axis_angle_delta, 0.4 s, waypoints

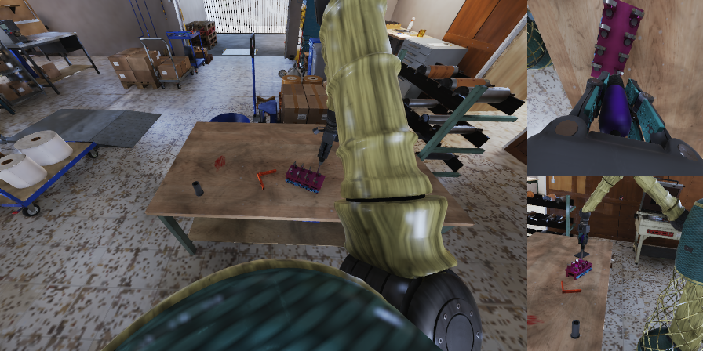R 626 -656 1015, 1 0 -100, 58 -82 0, 29. Base. Head -27 47. Camera 120 -36 1618, 61 -31 -73, -45 -89 0

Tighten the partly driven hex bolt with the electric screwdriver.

position: 0.0 0.1 -0.6; rotation: 0.58 0.71 -0.39 0.1; gripper: 1.5
base: 0.0 0.0 0.0
head: 0.5 -0.3
